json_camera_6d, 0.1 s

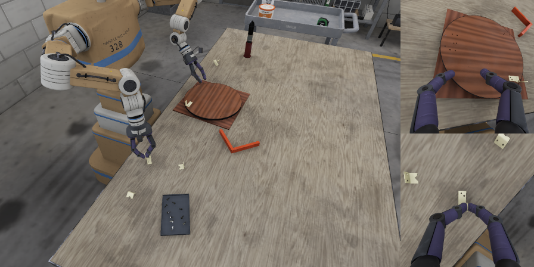R -217 84 1009, 8 84 53, -97 18 -14, 0, tips 0 -6 145, 0 6 146. L 9 -288 1344, 51 83 21, -35 43 -83, 50, tips 0 34 146, 0 -33 147. Base. Camera 824, 1 -70 -71
{"right": {"position": [-0.217, 0.084, 1.009], "rotation": [0.212, 0.508, -0.835, -0.974, 0.179, -0.138], "gripper": 0.000, "thumb": [0.000, -0.006, 0.145], "index": [0.000, 0.006, 0.146]}, "left": {"position": [0.009, -0.288, 1.344], "rotation": [0.781, -0.352, -0.516, -0.354, 0.431, -0.830], "gripper": 0.050, "thumb": [0.000, 0.034, 0.146], "index": [0.000, -0.033, 0.147]}, "base": [0.000, 0.000, 0.000]}

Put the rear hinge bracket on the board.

{"right": {"position": [-0.206, 0.071, 1.010], "rotation": [-0.056, 0.560, -0.826, -0.995, 0.034, 0.090], "gripper": 0.000, "thumb": [0.000, 0.003, 0.141], "index": [0.000, -0.008, 0.139]}, "left": {"position": [0.010, -0.288, 1.345], "rotation": [0.783, -0.351, -0.514, -0.352, 0.432, -0.831], "gripper": 0.050, "thumb": [0.000, 0.034, 0.146], "index": [0.000, -0.033, 0.147]}, "base": [0.000, 0.000, 0.000]}
